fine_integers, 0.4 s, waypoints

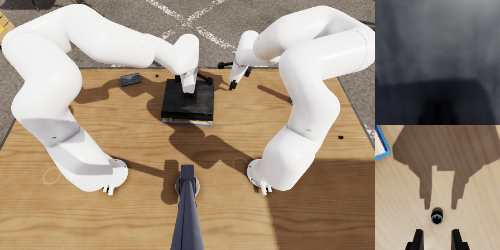R 530 -255 62, 0 0 -100, 90 -43 0, 30. L 418 -5 125, 0 -1 -100, -100 8 0, 7. Head 0 63. Camera -97 0 788, 45 0 -89, 0 -100 0
53033,-25479,6173,26523,16828,23,2993,41823,-526,12509,21306,-22998,39,695,-9,11001

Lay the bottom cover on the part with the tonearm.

53037,-25479,6174,26523,16827,23,2992,41855,-839,10355,21295,-23182,233,0,-33,11001
